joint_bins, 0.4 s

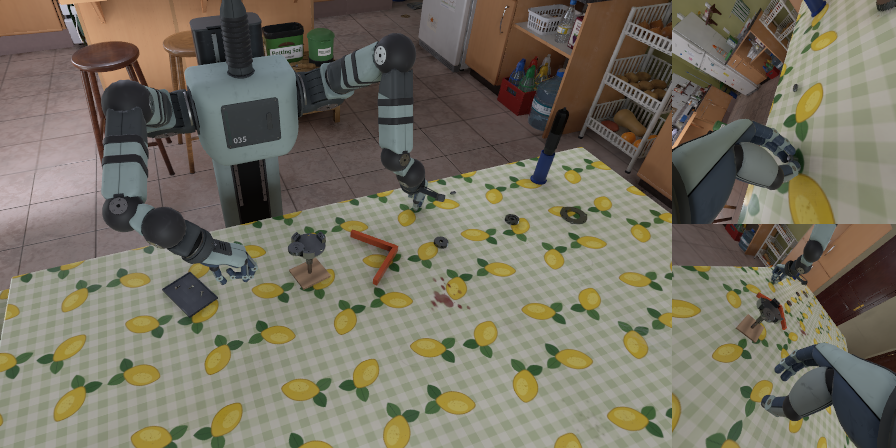R joints 129 8 -7 70 -62 -46 -48, 549 -140 155, -1 0 -100, 3 100 0, 30, tips 12 18 105, 20 61 106, 5 61 105, -8 34 56. L joints 134 18 0 116 50 -31 106, 331 400 15, 0 -1 -100, 74 -68 0, 7, tips 13 -31 103, 19 -51 104, 5 -51 104, -8 -34 54. Torso joints 605. Base. Camera 1210 -169 882, -69 26 -68, 34 94 1

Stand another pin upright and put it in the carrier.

128 128 128 128 128 128 128 95 128 128 128 128 128 128 128 128 128 128 128 128 128 128 128 128 128 128 128 9 128 127 128 128 129 128 128 129 127 128 128 126 128 128 128 128
